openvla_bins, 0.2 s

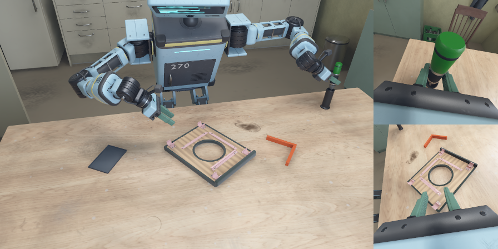R -63 -23 1186, 72 51 47, 9 60 -80, 40. L 733 -218 1468, 84 38 38, 8 60 -80, 31. Base. Camera 876, -1 -80 -60

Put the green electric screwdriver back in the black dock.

128 128 128 128 128 128 93 128 130 129 128 128 128 0 128 128 128
